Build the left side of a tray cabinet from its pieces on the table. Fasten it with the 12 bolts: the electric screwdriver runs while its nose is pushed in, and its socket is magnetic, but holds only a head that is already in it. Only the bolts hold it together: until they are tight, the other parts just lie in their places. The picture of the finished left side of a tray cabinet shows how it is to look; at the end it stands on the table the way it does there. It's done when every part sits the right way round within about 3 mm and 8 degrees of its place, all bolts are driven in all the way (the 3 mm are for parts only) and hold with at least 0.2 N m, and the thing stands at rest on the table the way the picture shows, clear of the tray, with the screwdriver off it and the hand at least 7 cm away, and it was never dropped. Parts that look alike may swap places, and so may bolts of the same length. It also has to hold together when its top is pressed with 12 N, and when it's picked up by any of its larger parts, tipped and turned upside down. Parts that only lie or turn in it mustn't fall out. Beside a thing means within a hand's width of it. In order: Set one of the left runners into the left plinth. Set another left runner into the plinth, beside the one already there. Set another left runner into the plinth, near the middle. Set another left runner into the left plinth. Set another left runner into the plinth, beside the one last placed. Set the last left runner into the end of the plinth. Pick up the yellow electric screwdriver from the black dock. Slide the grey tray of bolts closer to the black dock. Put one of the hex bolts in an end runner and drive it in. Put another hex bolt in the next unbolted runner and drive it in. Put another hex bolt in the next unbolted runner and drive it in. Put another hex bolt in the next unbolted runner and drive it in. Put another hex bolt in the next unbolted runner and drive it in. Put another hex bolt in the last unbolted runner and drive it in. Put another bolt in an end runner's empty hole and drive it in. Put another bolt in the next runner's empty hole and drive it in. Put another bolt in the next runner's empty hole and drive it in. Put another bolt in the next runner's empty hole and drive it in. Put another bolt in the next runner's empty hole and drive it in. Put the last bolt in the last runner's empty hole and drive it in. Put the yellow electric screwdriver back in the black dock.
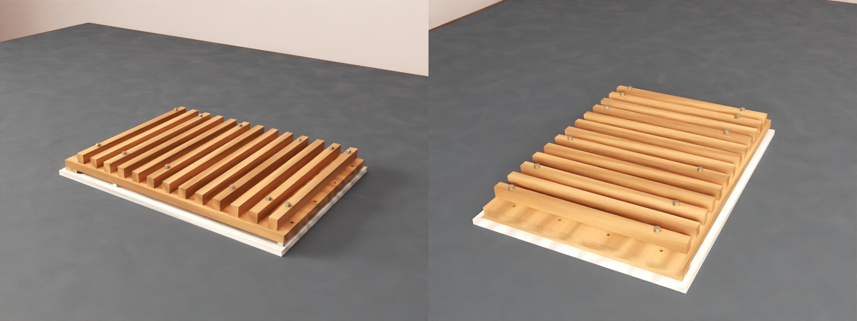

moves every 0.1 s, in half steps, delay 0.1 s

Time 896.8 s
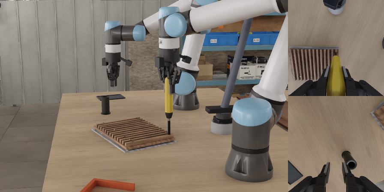C514 R465608742500600500474500404030 L527590624502600502550501413028

hold
hold
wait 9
R500498500498498500500 L502492500
R504496497496492499500 L502470500
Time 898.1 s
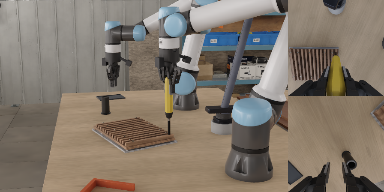C514 R465608742500600499474499404030 L527590624502600502550501413028

R507490495489480498532 L502460498
R512484489482468500500 L500464498
R516478487473458499500 L497476505500498500500
R517474482467448500500 L492488514500494500500
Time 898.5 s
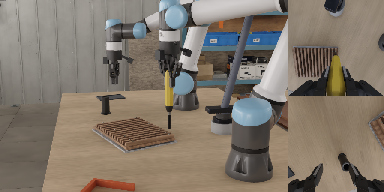C514 R467605741502599489492490401062 L527583624501600502550501414028

R519472482464444503500 L487494527500488500500
R521472482463444507500 L480494545500482500500
R522472479459442510500 L472488565500474500500
R520472480458444514500 L465486582500468500500
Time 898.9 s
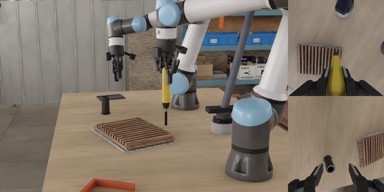C514 R472599737507594466534465412062 L524581632501600501560500420028

R521472482459446518500 L461488591500464500500
R521470482457448521500 L458490596500462500500
R519470482456452523500 L457490594502462500500
R519472482454452527500 L455488594502460500500
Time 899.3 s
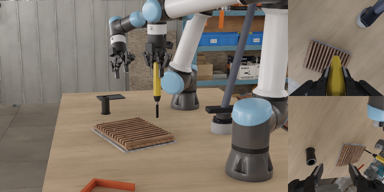C514 R476593732512581443569452446062 L515579652501600500579499439028

R521472484453454532500 L455486594502460502500
R521470484454458534500 L455484594502460502500
R521470484454462534500 L455486592502462502500
R519470482452464536500 L455488592500462500500
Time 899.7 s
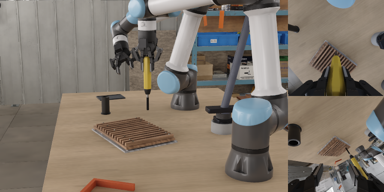C514 R481587728516563424592462488062 L505576673501600501594499466028

R519472480454468537500 L454488590500462500500
R518476478458474537500 L456486588502462502500
R517484474465480529500 L457486584502464502500
R515494473476488521500 L467488572502470500500
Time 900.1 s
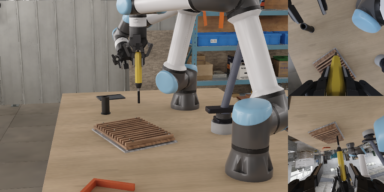C514 R485581724520542411598490518062 L496574692500600500600500494028

R511500473484494513500 L474492556502476500500
R508502478493496505500 L481494538500484502500
R503504485 L488498523500490502500
L496498509
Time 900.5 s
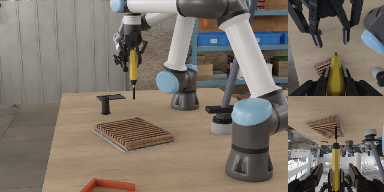C514 R487581718521535409597500523062 L491573703500600500600500510028

hold
hold
hold
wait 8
R501502496498500500500
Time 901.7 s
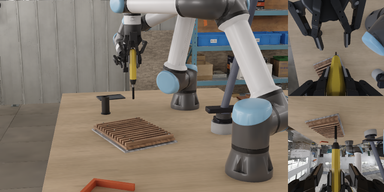C514 R487581718521535409597500523062 L490573704500600500599500511028

R502504489
R504506479
R506510468
R508514460
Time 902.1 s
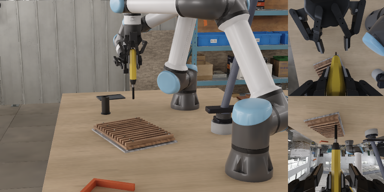C514 R488583715522534409597500523062 L490573704500600500599500511028

R510514459
R509512462
R508512466
R505510475
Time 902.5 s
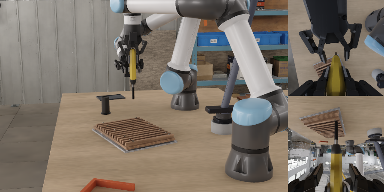C514 R490586706522534409597500523062 L490573704500600500599500511028

R503506483
hold
hold
R500500500
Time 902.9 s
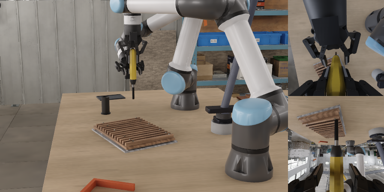C514 R490587703522534409597500523062 L490573704500600500599500511028

hold
hold
R500500500500500500460
R500500500500500500460
R500500500500500500460
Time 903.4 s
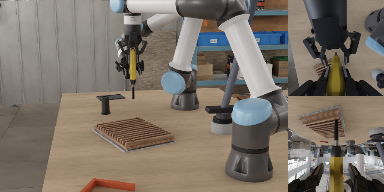C514 R490587703521534409597500523048 L490573704500600500599500511028

R498500500500500500490
R500500500500500500490
R500500500500500500490
hold
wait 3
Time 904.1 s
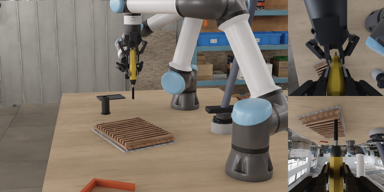C514 R490587703521534409597500523029 L490573704500600500599500511028

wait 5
L500500500500500498523
hold
hold
L500500500
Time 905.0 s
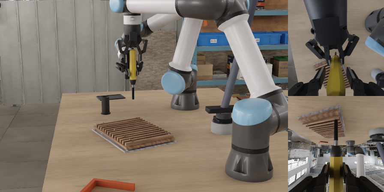C514 R490587703521534409597500523029 L490573704501600500599499511051

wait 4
L500498500
L500492500
L500482500
L502466502
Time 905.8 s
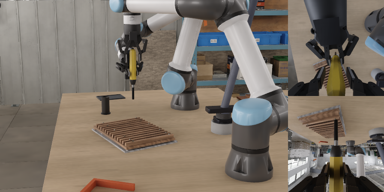C514 R490587703521534408597500523029 L490572704501600500599499511052

L502450502
L501440496
R498498500 L500438488500498500478
R493498503 L500448469500492500500
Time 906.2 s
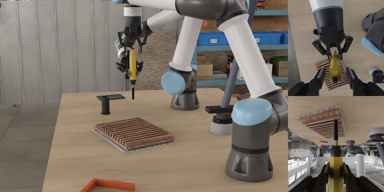C514 R490587703521534409597500523029 L491562704500600500599500511052

R484498511 L502462449500484500500
R468494525500502500500 L503484424500478500500
R452492538500504500500 L504498407500474500500
R435490551500504500500 L502508398500472500500
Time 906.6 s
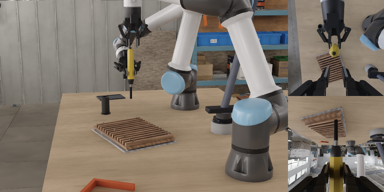C514 R487586705521534408598500522029 L491554693500600501598500522030

R424488558500506500500 L500510394500470500500
R419490563500506500500 L499510390500470500500
R422494560500506500500 L500510394500470500500
R430500557500506500500 L502512394498470500500
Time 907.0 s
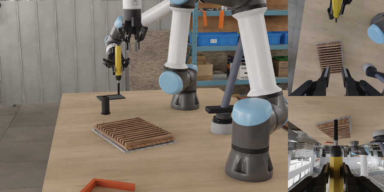C514 R471584718517535408598500518029 L491556670500600502590499543030

R440506548 L502512394498470500500
R452510536498504500500 L503512389498468500500
R470514522 L505512391498470500500
R484514511 L507512389498470500500
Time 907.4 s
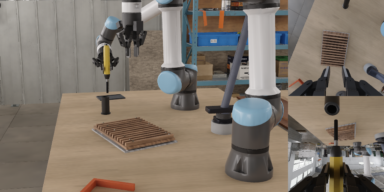C514 R457585729514535407599500515029 L491559646500600502578499562030

R494512503 L505514391498470498500
R500506500 L504512393498470498500
L504510395498470500500
L506508393498470500500
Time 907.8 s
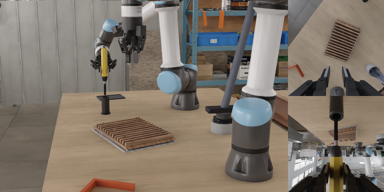C514 R455588730514534407599501515029 L493562622500600502562498579030

L506508393498470500500
L504512395498470500500
L501516392498468500500
L499514392498470498500
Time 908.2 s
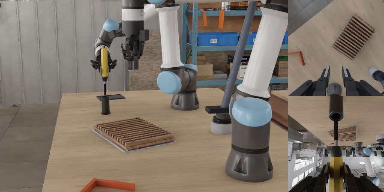C514 R455588730513534407599501515029 L494564599500600502542498591030

L499512390498470498500
L499510392498470500500
L501512390498470500500
L501512392498470500500
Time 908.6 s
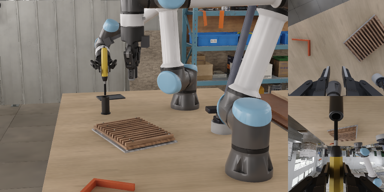C514 R455588730513534407599501515029 L494567575500600502519498598030

L500512396498470500500
L500512408498474498500
L501510422498478498500
L499506443498484498500
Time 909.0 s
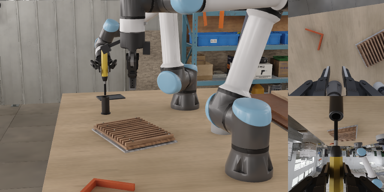C514 R455588730513534407599501515029 L494570553499600502498498600030

L499502464498490500500
L499500482
hold
hold
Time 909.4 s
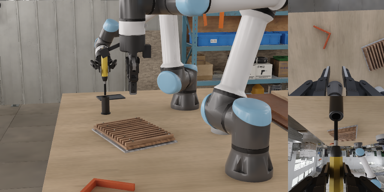C514 R455588730513534407599501515029 L495571544499600502489498599030

hold
hold
R500504500
R500512500
R498524502
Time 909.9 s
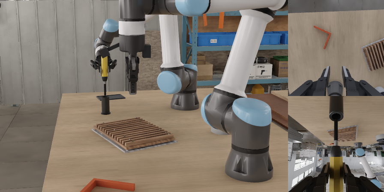C514 R455589730514535407599501515029 L494571544499600501489499599030

R498534502
R500544502
R504546499
R504546499
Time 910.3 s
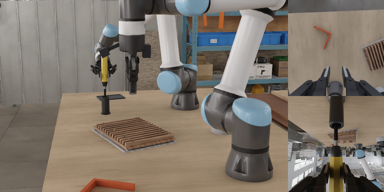C514 R455596730514534407599501515029 L494571544499600501489499599030

R502540500502502502500
R500532502
R500520500
R500510500
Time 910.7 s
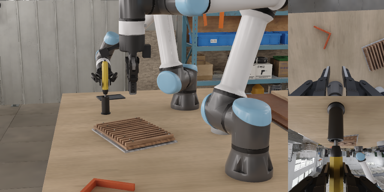C514 R456605730513535407599501514029 L494571544499600501489499599030

hold
hold
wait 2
R500500500
R500504500
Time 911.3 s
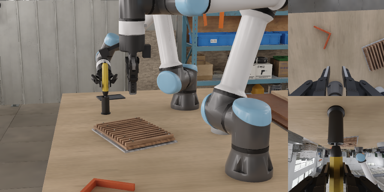C514 R456607730513535407599501514029 L494571544499600501489499599030

R498506500
R498506500
R498508500
R500508500
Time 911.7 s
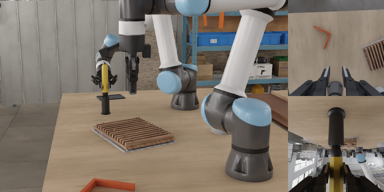C514 R455608730513535407599501514029 L494571544499600501489499599030

R500508498
R500508498
R500498500
hold
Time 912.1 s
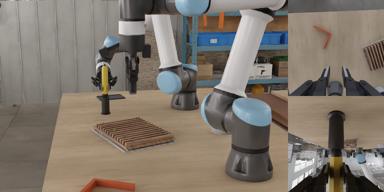C514 R455610730513535407599501514029 L494571544499600501489499599030

hold
hold
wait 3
R500500500500500500526
hold
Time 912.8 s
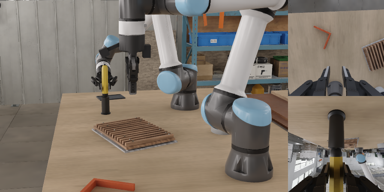C514 R455609730513535407599501514029 L494571544499600501489499599030

hold
hold
hold
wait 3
R501498504
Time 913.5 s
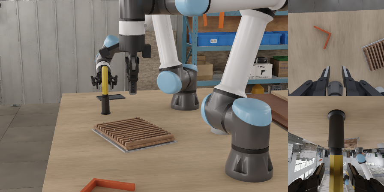C514 R455609730513535407599501514056 L494571544499600501489499599030

R498496513
R495490527
R495484546
R493480556
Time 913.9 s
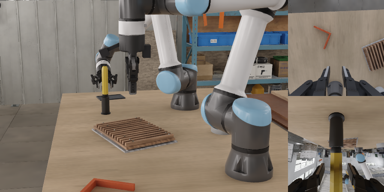C514 R455608735512535407599501514056 L494571544499600501489499599030

R493480558
R494482550
R495486536
R496492519
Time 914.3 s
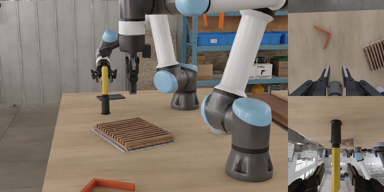C514 R453604746512535407599501514056 L494571544499600501489499599030

R499498506
hold
R500500500
hold
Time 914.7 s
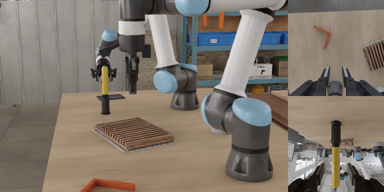C514 R453603748513535407599501514056 L494571544499600501489499599030

hold
hold
hold
hold
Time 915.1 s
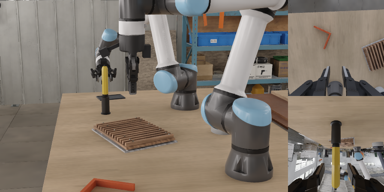C514 R453603748513535407599501514056 L494571544499600501489499599030

hold
hold
hold
hold
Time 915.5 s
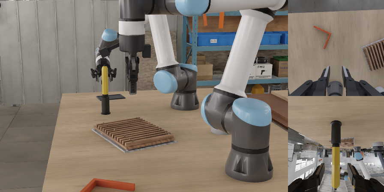C514 R453603748513535407599501514056 L494571544499600501489499599030

done
